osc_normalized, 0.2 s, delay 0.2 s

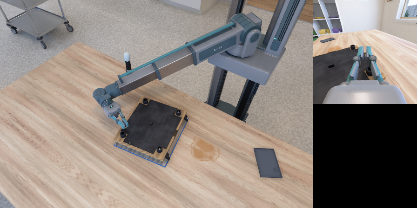R 795 -215 142, 29 96 3, 96 -29 0, 6. Base. Camera 1216 299 1032, -52 -40 -76, -59 80 -2

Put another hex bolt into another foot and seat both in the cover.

[0.012, -0.026, 0.000, 0.009, -0.008, -0.003, 1.00, 0.000, 0.000, 0.000]
